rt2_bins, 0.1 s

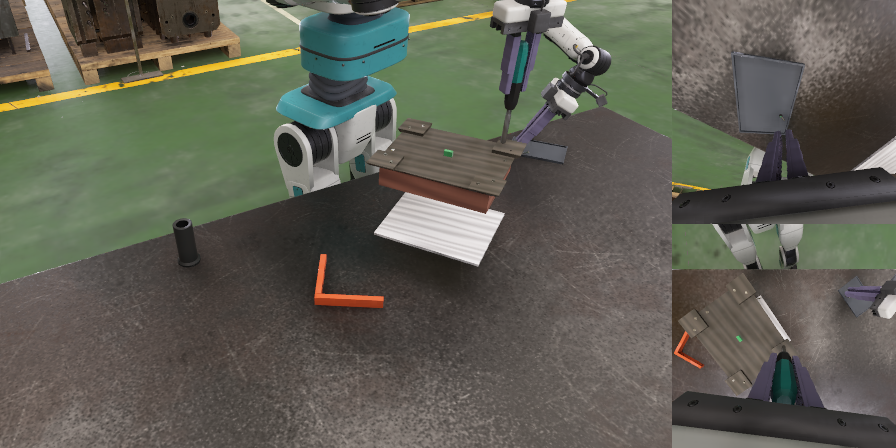R 530 -70 324, -3 2 -100, 45 90 0, 27. L 434 242 44, -40 -31 -86, 60 -80 1, 8. Base. Camera 1045 -1125 802, -56 58 -59, 72 69 0

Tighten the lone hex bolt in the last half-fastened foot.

0 128 128 128 129 127 107 255 128 128 128 128 128 128 237 128 128 128
